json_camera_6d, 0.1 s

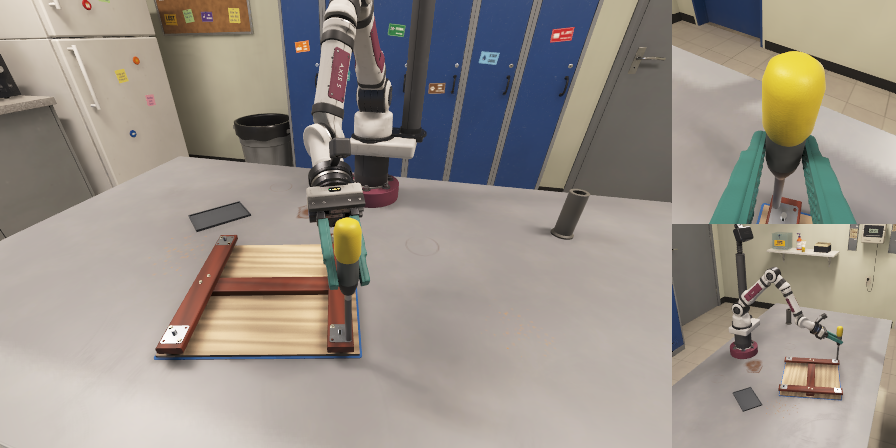R 16 70 408, 15 86 -48, -99 11 -12, 29. Camera 434, -2 -85 -52
{"arm": {"position": [0.016, 0.070, 0.408], "rotation": [0.054, -0.492, -0.869, -0.987, 0.105, -0.121], "gripper": 0.029}}

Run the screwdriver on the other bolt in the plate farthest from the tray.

{"arm": {"position": [0.016, 0.072, 0.410], "rotation": [0.054, -0.493, -0.868, -0.987, 0.105, -0.121], "gripper": 0.000}}
